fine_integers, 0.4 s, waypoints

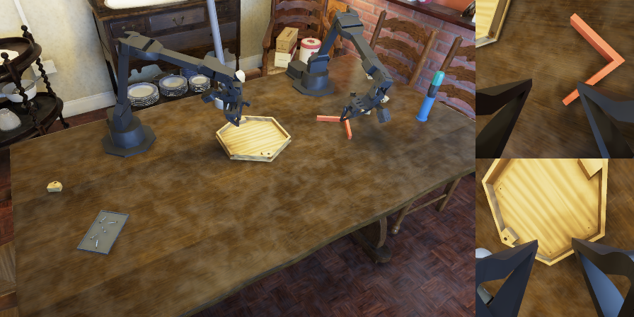R 299 -95 883, -8 19 -98, 77 -61 -18, 43. L 453 315 848, -34 -31 -89, -22 95 -24, 58. Camera 1238 -594 1619, -66 35 -66, 47 88 0
29903,-9493,88280,-26431,-12731,-110,4319,45266,31498,84789,2415,-27181,3975,5800

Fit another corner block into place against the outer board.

32300,-17467,91520,-25636,-11710,-235,5409,43217,39966,83357,-1538,-28537,2133,5100
